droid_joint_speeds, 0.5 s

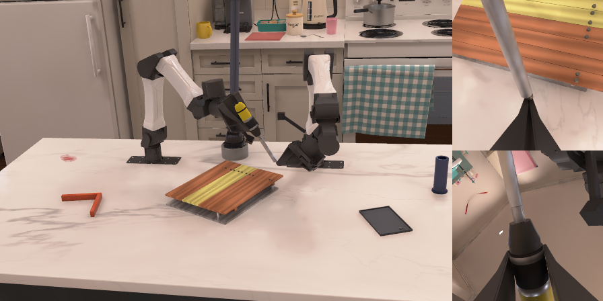R joints 61 7 125 -51 111 20, 352 127 1010, 76 63 15, -63 67 39, 32. L joints -9 13 101 72 51 54, 357 210 896, 1 -63 -78, -91 32 -27, 1. Camera 2036 417 1634, -90 -20 -38, -19 98 -6

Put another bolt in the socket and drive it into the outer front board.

[0.00, 0.01, 0.00, -0.02, 0.01, 0.00, 0.64, 0.01, 0.01, -0.02, -0.01, 0.00, 0.01, 1.00]
